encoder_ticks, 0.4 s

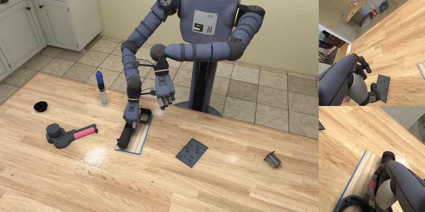R joints 40 32 -50 82 37 -59 33, 614 -173 41, -8 10 -99, 99 13 -7, 8, tips 17 30 106, 18 63 108, 6 45 63, -10 43 56, -22 42 51. L joints 89 -3 -88 61 50 -98 84, 644 -20 274, -5 13 -99, -90 -44 -1, 16, tips 17 -25 106, 17 -69 107, 6 -44 74, -10 -40 66, -22 -39 60. Torso joints 723. Base. Camera 1352 252 1016, -66 -27 -70, -38 92 0
2504,2409,1475,2980,2465,1378,2427,8,17,30,106,18,63,108,6,45,63,-10,43,56,-22,42,51,3064,2019,1049,2744,2621,934,3005,16,17,-25,106,17,-69,107,6,-44,74,-10,-40,66,-22,-39,60,723,0,0,2048

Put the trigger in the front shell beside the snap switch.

2503,2410,1475,2979,2465,1380,2425,0,17,33,105,19,57,105,6,45,63,-10,42,56,-21,42,51,3064,2019,1049,2743,2621,934,3005,16,17,-25,106,17,-68,107,6,-44,75,-10,-40,66,-21,-39,60,723,0,0,2048
